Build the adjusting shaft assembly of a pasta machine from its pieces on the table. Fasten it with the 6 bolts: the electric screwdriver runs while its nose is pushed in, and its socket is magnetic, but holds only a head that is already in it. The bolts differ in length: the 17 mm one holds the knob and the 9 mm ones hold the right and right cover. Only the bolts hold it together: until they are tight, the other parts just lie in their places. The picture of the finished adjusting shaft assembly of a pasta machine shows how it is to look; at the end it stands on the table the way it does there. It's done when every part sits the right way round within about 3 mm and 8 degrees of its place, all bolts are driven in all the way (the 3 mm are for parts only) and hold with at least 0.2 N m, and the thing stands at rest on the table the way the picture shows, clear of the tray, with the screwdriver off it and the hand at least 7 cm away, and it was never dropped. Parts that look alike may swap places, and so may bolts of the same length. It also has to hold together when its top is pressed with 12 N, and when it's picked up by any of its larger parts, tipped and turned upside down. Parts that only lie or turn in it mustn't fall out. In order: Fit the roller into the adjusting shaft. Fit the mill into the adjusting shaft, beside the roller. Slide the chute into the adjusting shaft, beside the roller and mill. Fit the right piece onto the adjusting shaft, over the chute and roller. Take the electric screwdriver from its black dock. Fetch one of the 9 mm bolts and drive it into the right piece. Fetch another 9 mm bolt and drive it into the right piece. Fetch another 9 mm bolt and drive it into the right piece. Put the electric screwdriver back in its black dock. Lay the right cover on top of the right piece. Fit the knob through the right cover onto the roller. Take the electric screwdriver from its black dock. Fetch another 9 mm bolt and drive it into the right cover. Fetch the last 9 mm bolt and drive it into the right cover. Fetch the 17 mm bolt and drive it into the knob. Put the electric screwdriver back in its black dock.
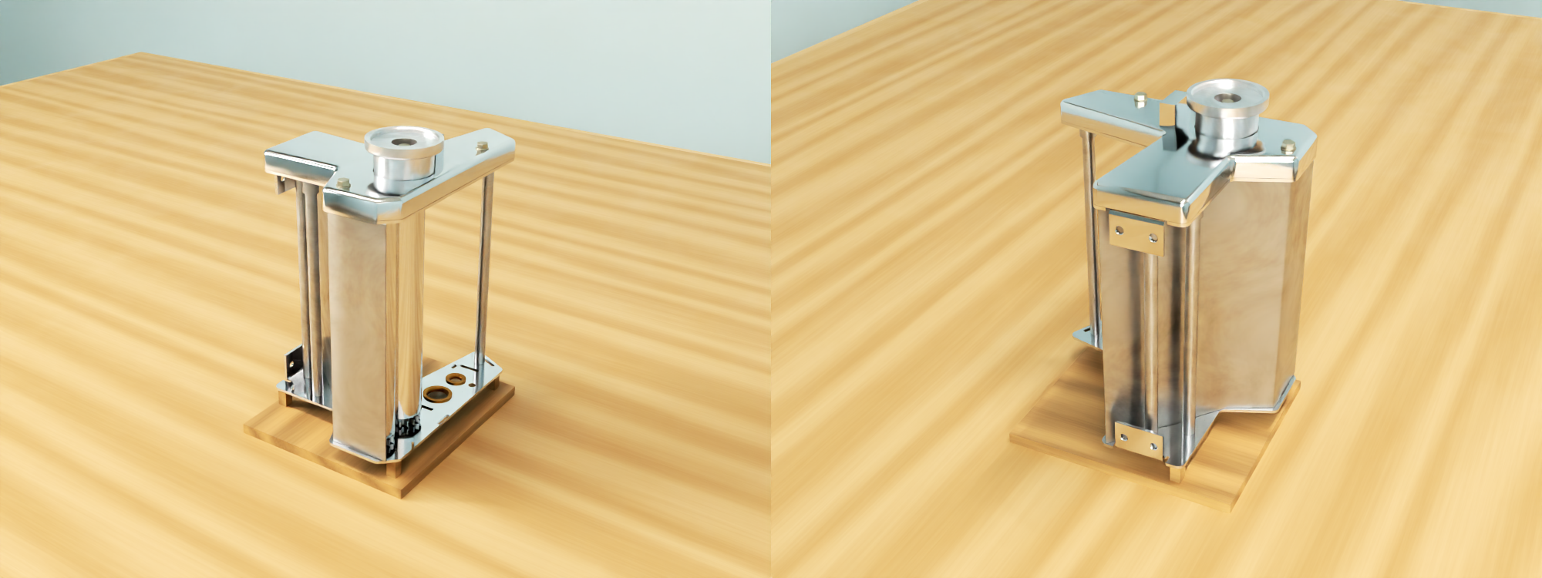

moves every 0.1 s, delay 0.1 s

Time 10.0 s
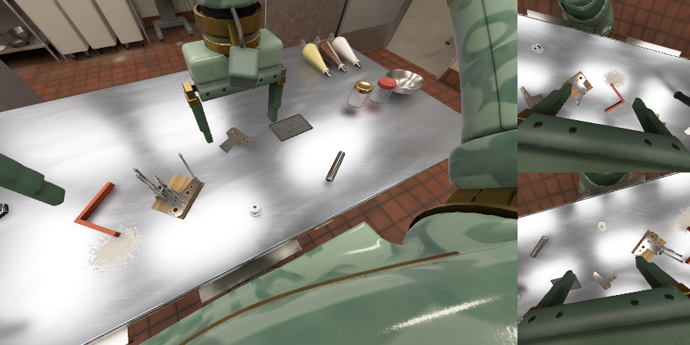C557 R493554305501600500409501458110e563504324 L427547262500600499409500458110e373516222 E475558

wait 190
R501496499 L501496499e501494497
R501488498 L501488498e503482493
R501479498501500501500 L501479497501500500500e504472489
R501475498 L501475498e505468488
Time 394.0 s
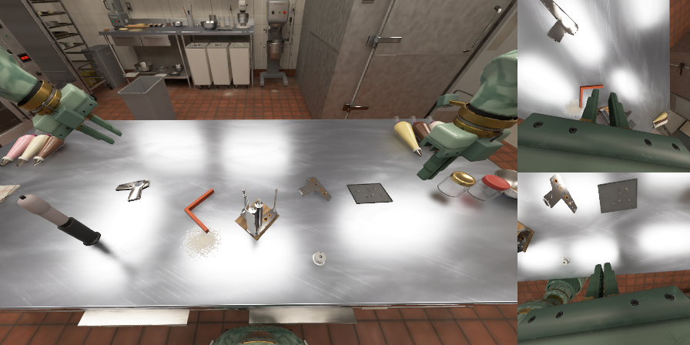C546 R598575315500600500599500515004e632526253 L402569349532588534564453561018e369537261 E500546

R480534528502495498500
R479535529502495499507
R479534529502495499500
R479533529503495498507
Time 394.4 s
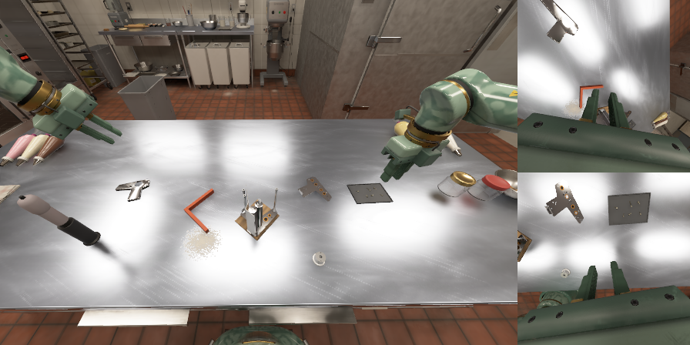C546 R589590327503600501597497522025e626528266 L402569349532588534564453561018e369537261 E500546

R479533528503495498500
R479534528502495498507
R480534528502495498500
R480533529503495498507
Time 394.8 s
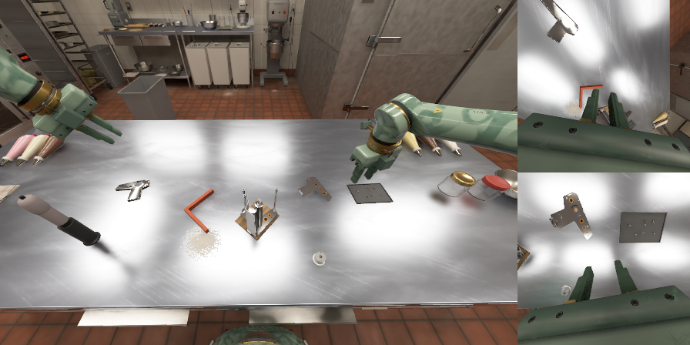C546 R580604339505600503595494529039e617533279 L402569349532588534564453561018e369537261 E500546

R480532529503495498500
R480532528502495498504
R482529524502496499500
R485523520502497499500
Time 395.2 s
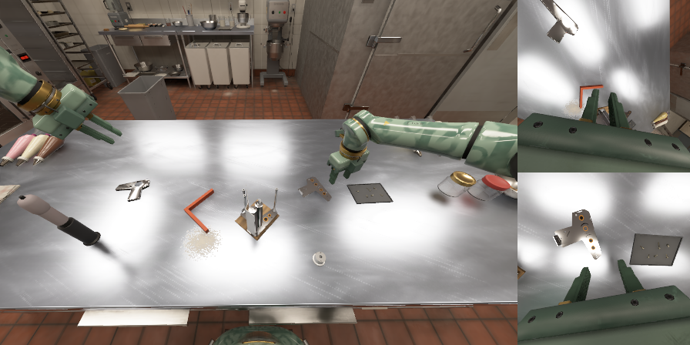C546 R572619351508599506593490536050e604541290 L402569349532588534564453561018e369537261 E500546

R492514512
R497505504
hold
hold
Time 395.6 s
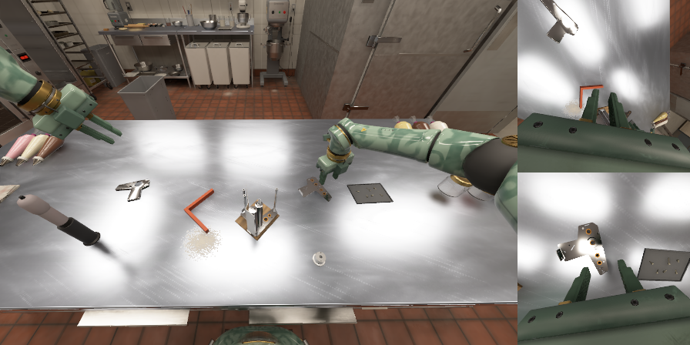C546 R568626357509599507592489538050e597546294 L402569349532588534564453561018e369537261 E500546

R500499500
hold
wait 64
R500503499
R498513497
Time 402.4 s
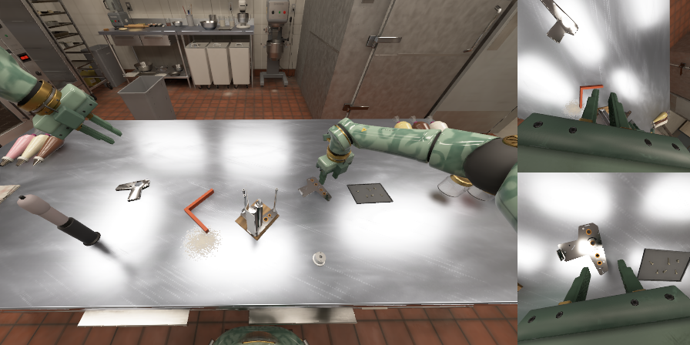C546 R568625357509599508592489538050e597546294 L402569349533588534564453561018e369537261 E500546

R496522495
R496527495
R497526496
R498522498
